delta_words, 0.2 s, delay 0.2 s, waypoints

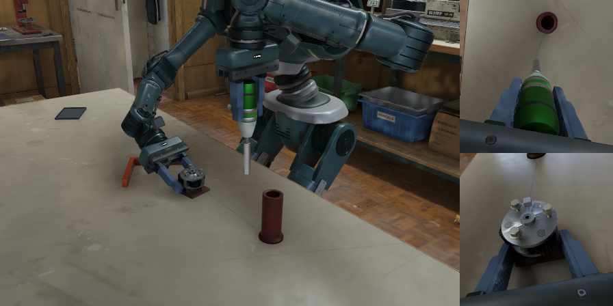R -94 484 947, 64 50 -58, -67 1 -74, 55. L 34 265 808, 1 100 1, -77 2 -64, 37. Base. Camera 499, 0 40 92, 100 0 0

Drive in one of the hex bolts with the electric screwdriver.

R left 1 tipaway 0 close 9 L left 47 down 5 away 60 ccw 35 close 10 B500500500
